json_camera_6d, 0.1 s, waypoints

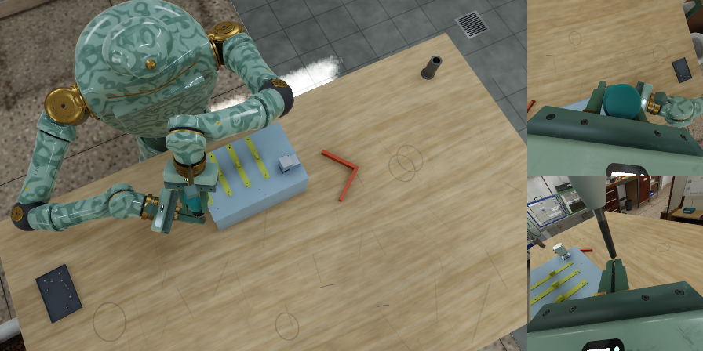R -169 118 1181, 94 25 23, -17 94 -31, 2. L -159 71 1017, -3 73 69, -100 -8 4, 33. Base. Camera 1384, 0 -32 -95
{"right": {"position": [-0.169, 0.118, 1.181], "rotation": [0.289, -0.252, -0.924, -0.171, 0.936, -0.309], "gripper": 0.002}, "left": {"position": [-0.159, 0.071, 1.017], "rotation": [-0.082, 0.682, -0.727, -0.996, -0.078, 0.039], "gripper": 0.033}, "base": [0.000, 0.000, 0.000]}

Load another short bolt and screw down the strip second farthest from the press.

{"right": {"position": [-0.169, 0.117, 1.181], "rotation": [0.291, -0.258, -0.921, -0.171, 0.933, -0.316], "gripper": 0.005}, "left": {"position": [-0.157, 0.070, 1.018], "rotation": [-0.081, 0.682, -0.726, -0.996, -0.080, 0.036], "gripper": 0.000}, "base": [0.000, -0.001, 0.000]}
